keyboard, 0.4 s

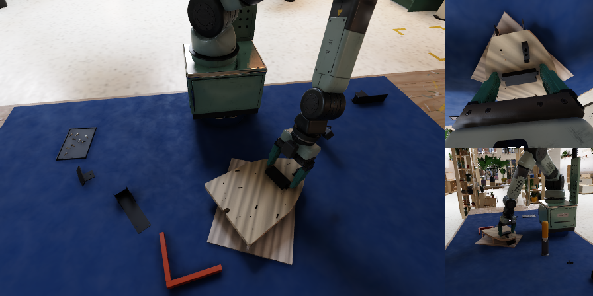R 182 552 392, -23 96 -17, 57 -1 -82, 85. Camera 633, 1 75 66, 100 -2 0

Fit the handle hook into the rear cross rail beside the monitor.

> d7 r60 w3 q2 x4
